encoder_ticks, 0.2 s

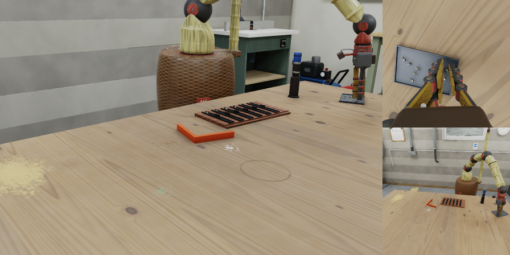R joints -56 42 20 72 8 41 -20, 410 607 36, -4 11 -99, 94 -34 -7, 11. Torso joints 177. Base. Camera 1772 -334 389, -93 17 -32, 17 98 2
1412,2531,2276,2873,2138,2513,1818,11,177,0,0,2048

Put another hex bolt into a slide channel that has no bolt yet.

1412,2539,2278,2868,2141,2511,1799,9,177,0,0,2048
